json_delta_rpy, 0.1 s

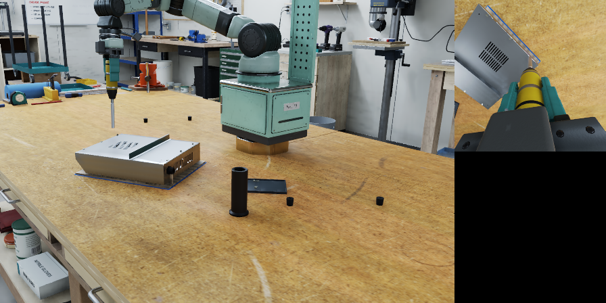R 455 -244 1021, 7 7 -100, -6 -100 -8, 35. Camera 1094 1133 1217, -61 -74 -29, -78 63 1

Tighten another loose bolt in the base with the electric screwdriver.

{"arm": {"position": {"x": -9.8, "y": -9.8, "z": -2.3}, "rotation": {"roll": 3.4, "pitch": -3.3, "yaw": -0.1}, "grip": 0.28}}
